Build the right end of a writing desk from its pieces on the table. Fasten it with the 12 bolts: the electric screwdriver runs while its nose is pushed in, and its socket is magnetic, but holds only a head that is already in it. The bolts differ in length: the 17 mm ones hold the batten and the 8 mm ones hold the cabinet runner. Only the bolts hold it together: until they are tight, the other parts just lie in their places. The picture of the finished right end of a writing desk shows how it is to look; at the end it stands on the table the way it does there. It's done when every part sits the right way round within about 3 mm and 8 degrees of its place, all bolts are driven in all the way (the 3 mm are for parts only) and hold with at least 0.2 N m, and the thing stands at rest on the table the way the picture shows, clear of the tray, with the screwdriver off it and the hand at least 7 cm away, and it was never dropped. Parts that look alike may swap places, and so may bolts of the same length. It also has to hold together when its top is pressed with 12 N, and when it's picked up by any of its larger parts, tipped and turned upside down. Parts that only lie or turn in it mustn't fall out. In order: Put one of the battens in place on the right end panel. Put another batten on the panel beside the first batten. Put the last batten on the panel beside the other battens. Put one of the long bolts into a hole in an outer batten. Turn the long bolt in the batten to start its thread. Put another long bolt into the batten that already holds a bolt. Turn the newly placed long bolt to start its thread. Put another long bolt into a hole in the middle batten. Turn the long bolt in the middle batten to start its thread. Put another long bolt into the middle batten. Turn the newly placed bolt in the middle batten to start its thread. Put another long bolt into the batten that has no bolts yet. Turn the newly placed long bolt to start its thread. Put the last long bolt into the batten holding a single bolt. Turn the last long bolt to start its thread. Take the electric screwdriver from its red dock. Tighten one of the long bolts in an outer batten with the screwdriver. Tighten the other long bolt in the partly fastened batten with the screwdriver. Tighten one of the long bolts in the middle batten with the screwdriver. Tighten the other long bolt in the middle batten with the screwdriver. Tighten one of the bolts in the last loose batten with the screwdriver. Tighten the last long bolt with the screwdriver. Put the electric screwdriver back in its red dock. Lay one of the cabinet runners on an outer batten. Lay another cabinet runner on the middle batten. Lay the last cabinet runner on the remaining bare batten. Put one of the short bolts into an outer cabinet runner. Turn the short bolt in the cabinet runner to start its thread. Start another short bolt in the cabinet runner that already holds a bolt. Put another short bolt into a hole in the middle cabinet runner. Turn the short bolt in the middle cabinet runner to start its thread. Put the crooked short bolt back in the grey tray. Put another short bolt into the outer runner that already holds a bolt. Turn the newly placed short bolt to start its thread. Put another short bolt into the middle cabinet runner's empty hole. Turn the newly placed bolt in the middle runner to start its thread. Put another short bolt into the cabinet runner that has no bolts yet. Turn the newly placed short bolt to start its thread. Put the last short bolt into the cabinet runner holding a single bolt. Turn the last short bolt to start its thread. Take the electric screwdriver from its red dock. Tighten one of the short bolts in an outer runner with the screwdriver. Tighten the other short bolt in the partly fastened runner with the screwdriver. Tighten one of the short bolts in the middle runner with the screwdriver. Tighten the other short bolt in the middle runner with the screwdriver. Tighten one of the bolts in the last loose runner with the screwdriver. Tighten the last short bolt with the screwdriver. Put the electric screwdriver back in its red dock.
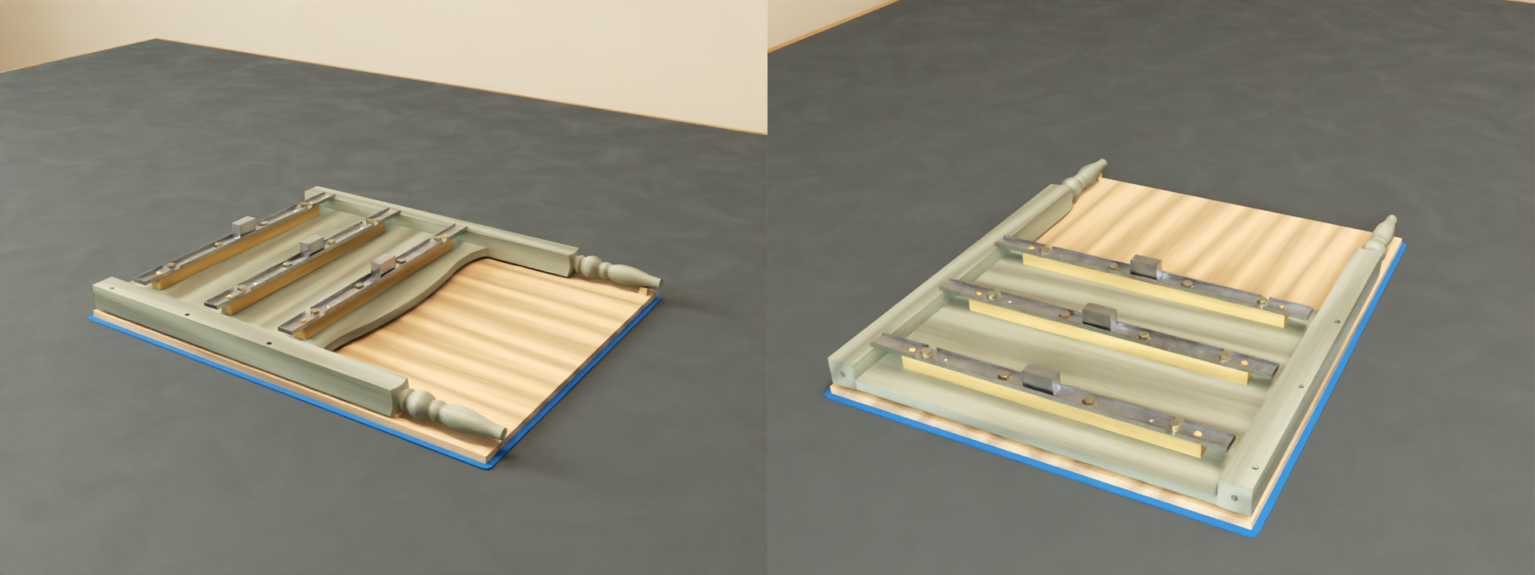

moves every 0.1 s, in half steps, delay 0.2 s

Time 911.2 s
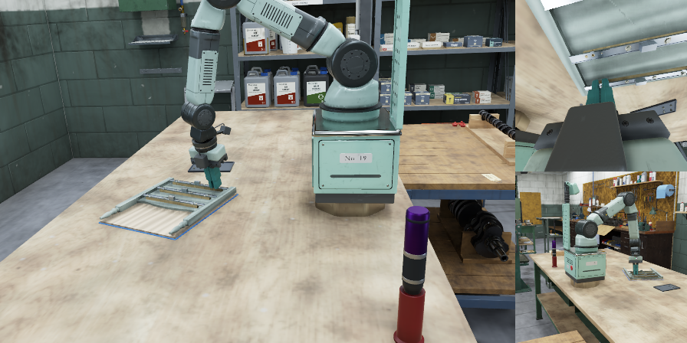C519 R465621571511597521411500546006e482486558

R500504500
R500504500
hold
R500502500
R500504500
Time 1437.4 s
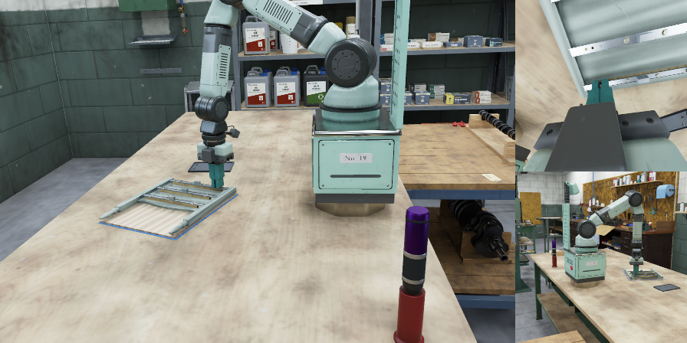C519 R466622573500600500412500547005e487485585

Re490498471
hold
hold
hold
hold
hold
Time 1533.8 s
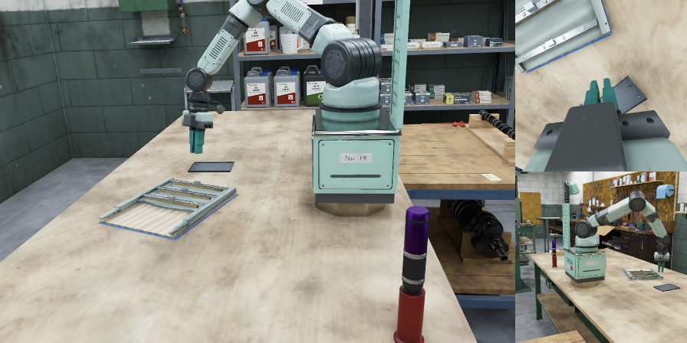C519 R445608617489598482415501553007e511497626

R483514566485458505500
R487516560485468505500
R491518551487478504500
R494520538487488502500
R495518527489496501500
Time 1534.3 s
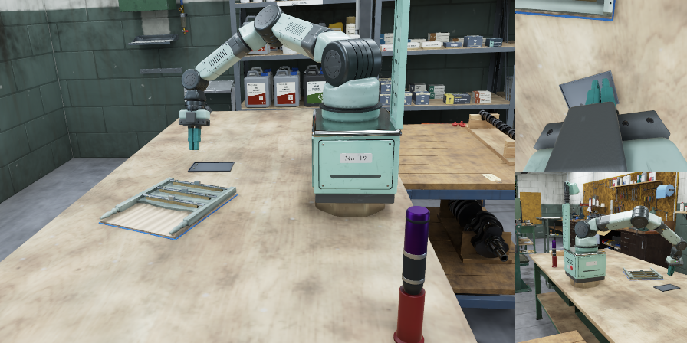C519 R441611634495594466401500516007e513519635

R495516518492500502500
R496514511495502503500
R498514505496502502500
R500512504496502500500
hold
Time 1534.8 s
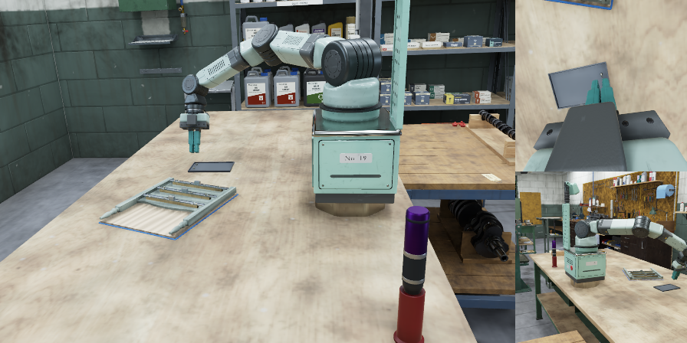C519 R440616640494590458401500513007e511528635

R498502501
hold
hold
hold
hold
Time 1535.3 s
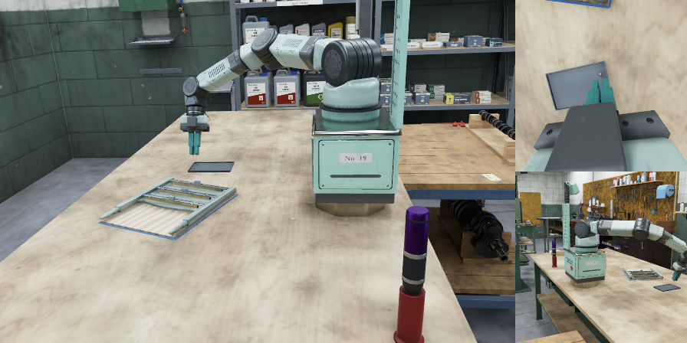C519 R440617640495590457401501514007e510530635

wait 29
R501504502498500501500
R503512501496502502500
R503520501494502501500
R501520502489504501500
R500518500487504502500
R500516500490502503500
R500514500495502503500
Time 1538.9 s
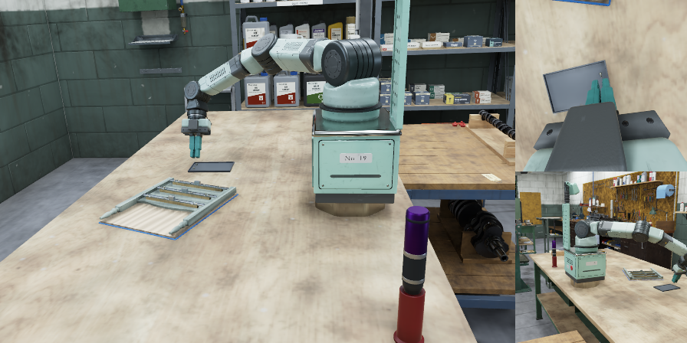C519 R440621641493587451401501516007e510537635

R500512500
R500512500
R500510500
R500506500
hold
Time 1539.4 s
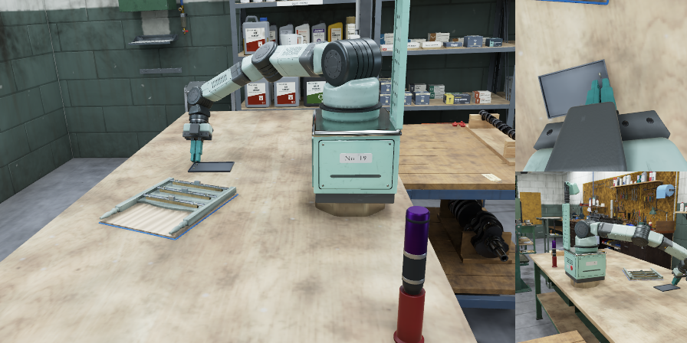C519 R440624641491585448401500517007e510541634

hold
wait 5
R500502500
R501504502
R500506500
hold
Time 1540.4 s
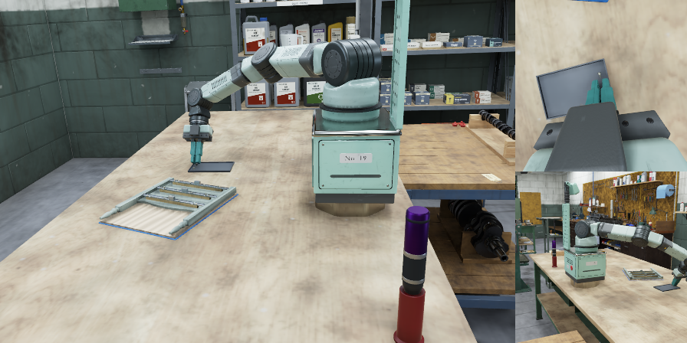C519 R440625641491585448401500517007e510541634

R500504500
R500506500
hold
R500504500
R500504500
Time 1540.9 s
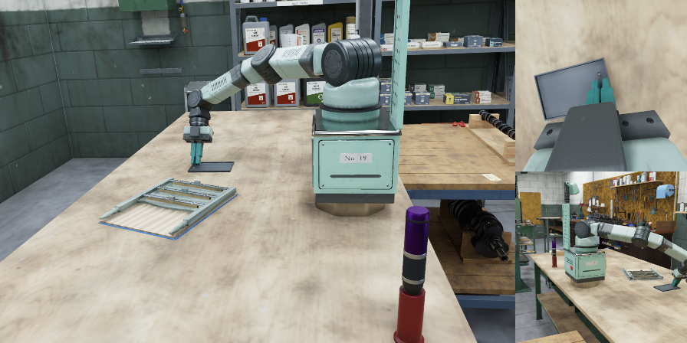C519 R440626641491585448401500517007e509542634

R500506500
R500500500
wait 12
R500500500500500500497
hold
hold
hold
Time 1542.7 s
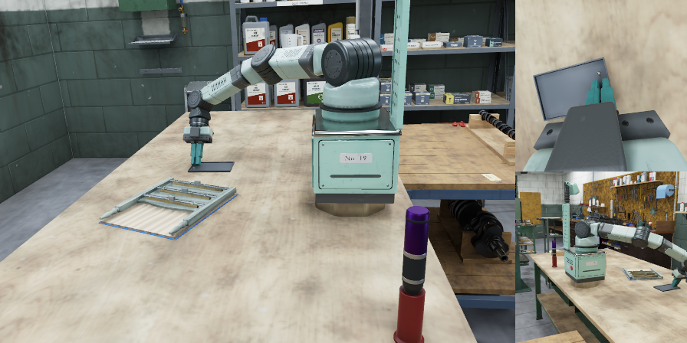C519 R440627641491585448401500517003e509542634

hold
R500500500499500498497
hold
hold
R500500500500500500504
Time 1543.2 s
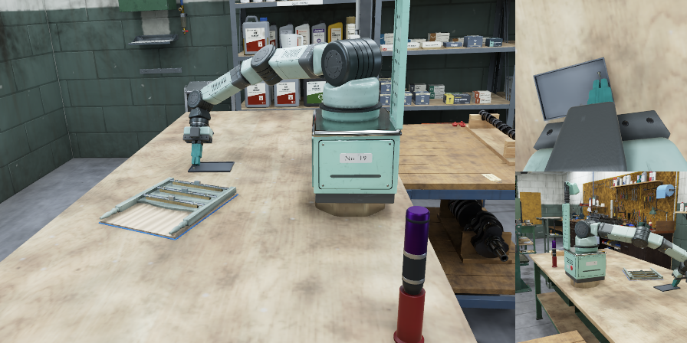C519 R440627641492585448401501517002e509543633

hold
hold
hold
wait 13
R500492500
R499484498500502500500
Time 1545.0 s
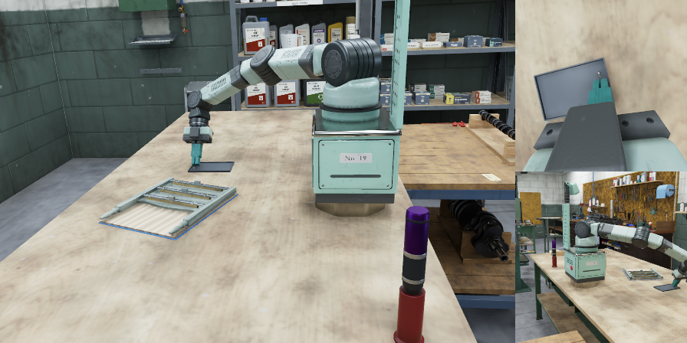C519 R440627641492585448401501517002e509543633

R500482500500512500500
R501486502500524500500
R498488505500536500500
R497492504498544501500
R500496504498544501500
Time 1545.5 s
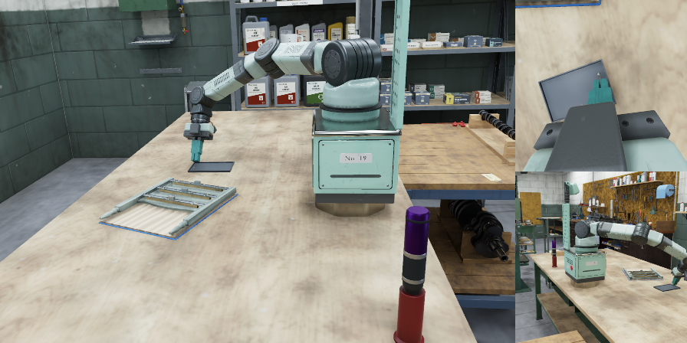C519 R440623641483585450406501533002e514536637

R500498504500542500500
R498502505500538500500
R500504504500532500500
R500506504500524500500
R498506501501520502500
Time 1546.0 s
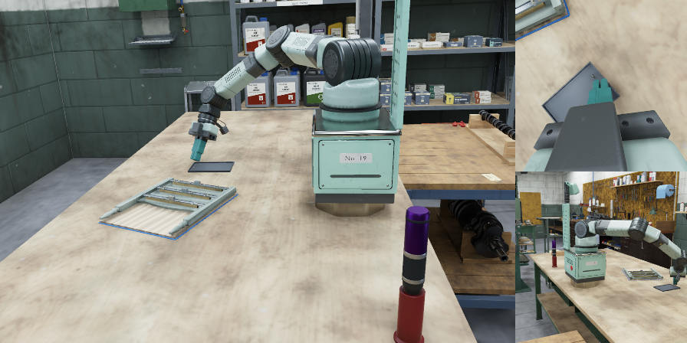C519 R440623642465585460425501567002e523528641

R500508500500514500500
R501506502500510500500
R500506500500508500500
R500504500500508500500
R500504500
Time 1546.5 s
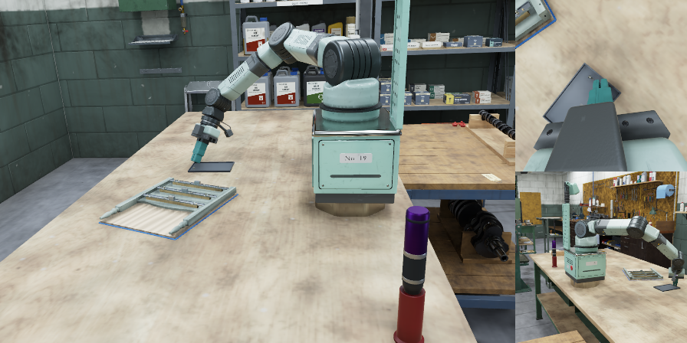C519 R440625642461585464434501575002e525526642

R500504500500504500500
R500504500
hold
hold
hold
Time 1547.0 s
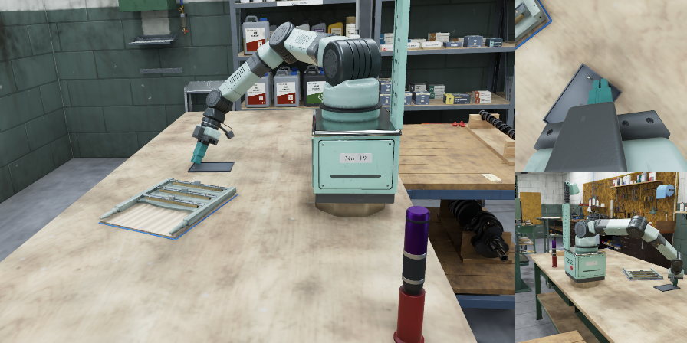C519 R440626642460585465436501577002e525526642

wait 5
R500502500
R500504500
R500504500
R500504500
R497504499
R497504499
R500502500
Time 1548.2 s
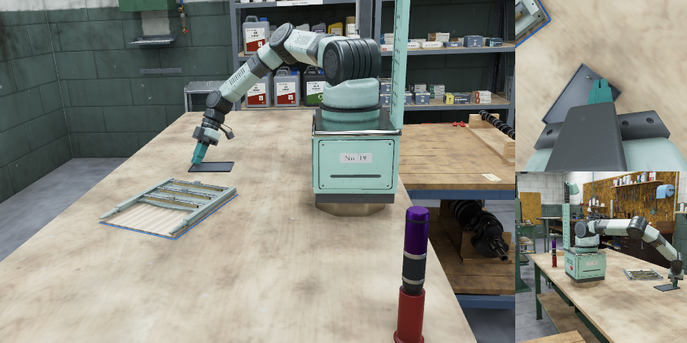C519 R440626642460585465436501577002e525527642

R500500500
hold
R500500500
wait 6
R500500500500500500514
R500500500500500500507
hold
hold
hold
hold
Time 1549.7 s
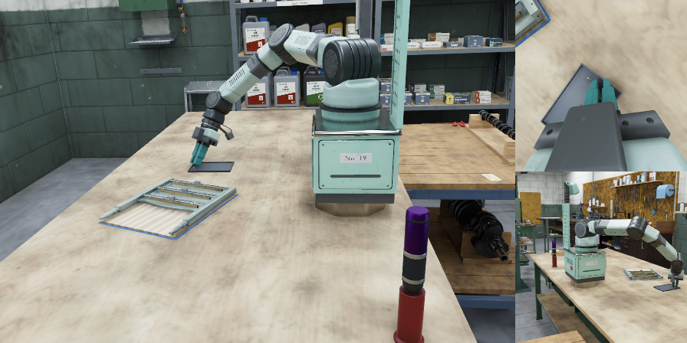C519 R439627642460585465436501577016e524527642

hold
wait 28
R500498500
R502490499
R502478499
R500464500502500499500
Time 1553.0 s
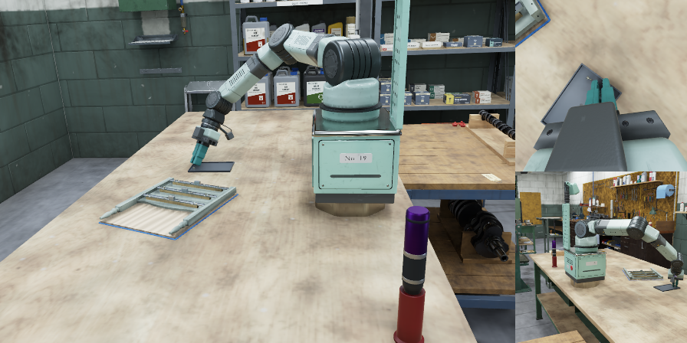C519 R439626642460585465436501577008e525527642

R500456500504502498500
R503456501505506496500
R504462505505510493503
R503478505505510491500
R503494505505510491500
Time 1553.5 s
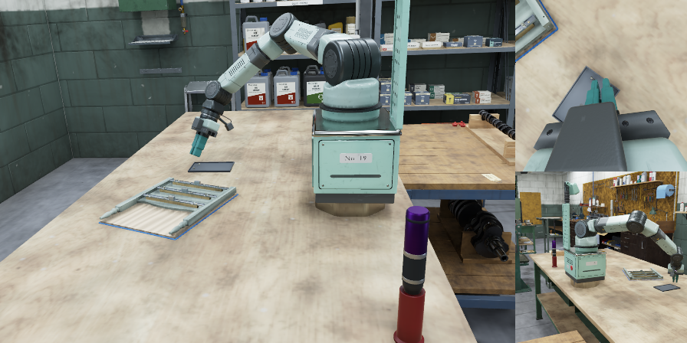C519 R440616642461587469438500579008e525515640

R503508505504508494500
R502512504503504496500
R503512501
R500510500502502499500
hold
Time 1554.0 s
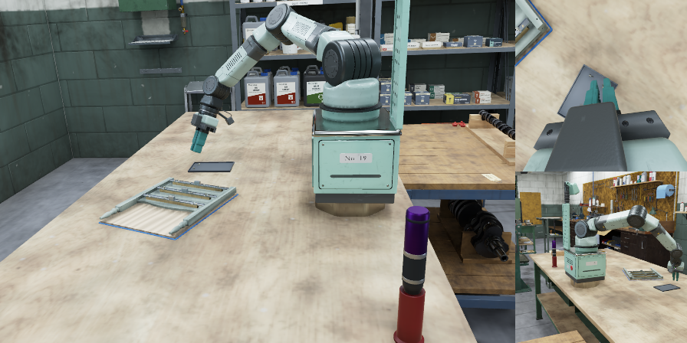C519 R441616644464590475444500583011e522512638

hold
hold
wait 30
R501502502498500501503
R504506505497498504500
R508510507495498507495
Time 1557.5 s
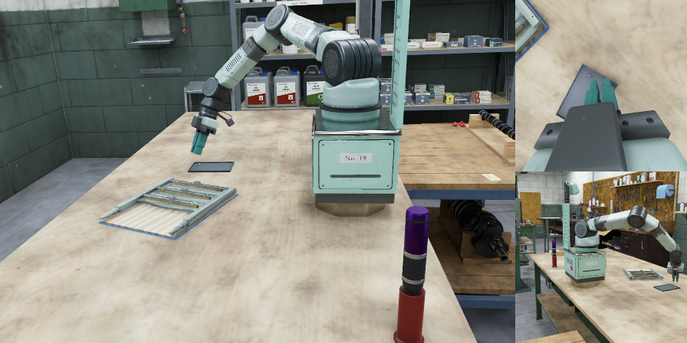C519 R441617644464590476444500583011e522513638

R507510505490496512500
R506512504487494515500
R505510502484492521500
R504508503481492525500
R504506503481492525500
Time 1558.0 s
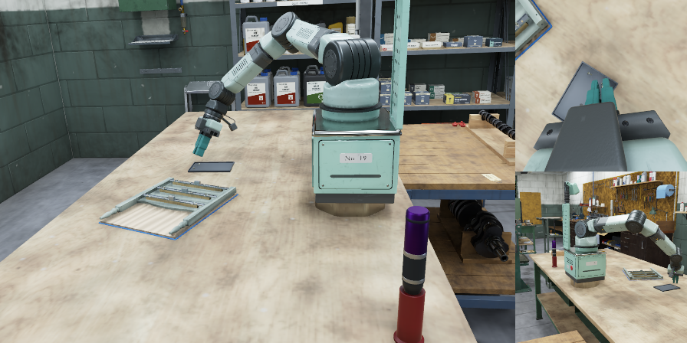C519 R442620645455582465440501580008e531524644

R501504502483492524500
R500502500485494523503
R500502500487494520497
R500502500487494515497
R500502500490496512500
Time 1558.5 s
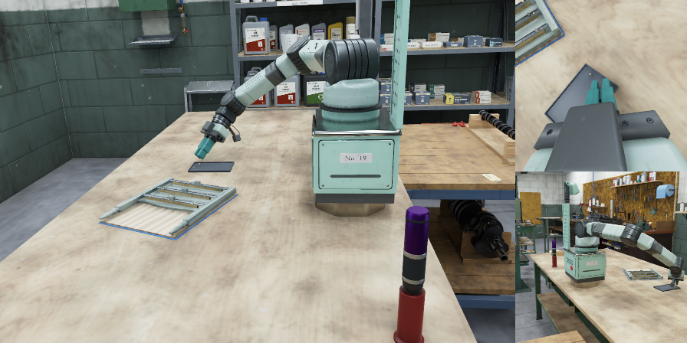C519 R442621645443566451435501576011e541541647

R500504500494498510497
R503506501495498507500
R502508499
R501510502
R500510500
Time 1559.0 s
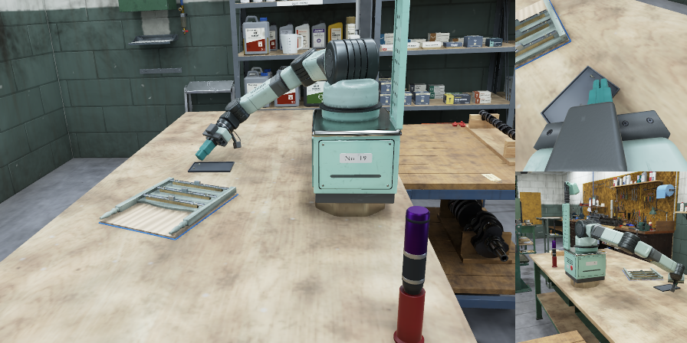C519 R443622645439556444433500574000e542549646

R500508500
hold
hold
hold
hold
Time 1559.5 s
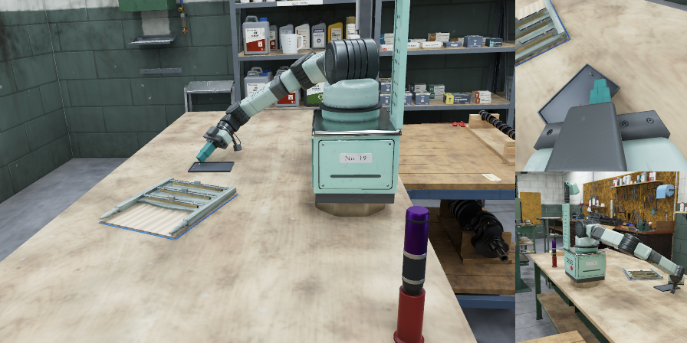C519 R443624645439556444433500574000e541550646

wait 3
R499504498
R496506497
R499506498
R500504500
R499504498
hold
R496500497
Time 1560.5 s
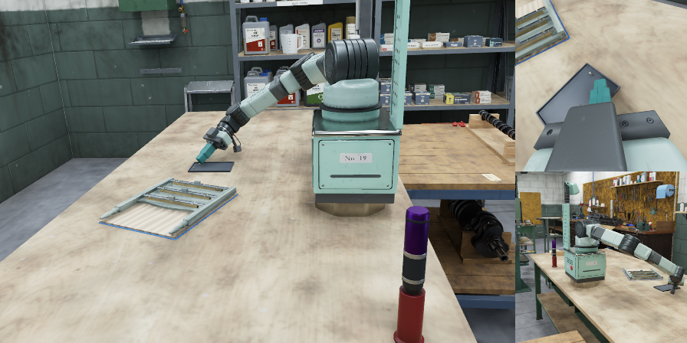C519 R443625645439556444433500574000e541551646

R496500497
R496498497
hold
hold
hold
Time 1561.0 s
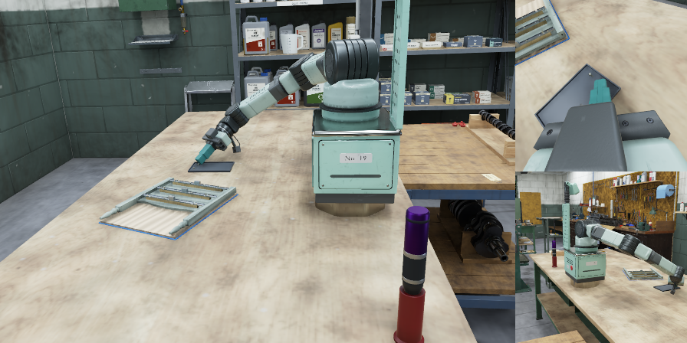C519 R442625644439556444433500574000e540551646

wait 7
R499502498
hold
hold
hold
hold
hold
hold
R500500500500500500514
R500500500500500500511
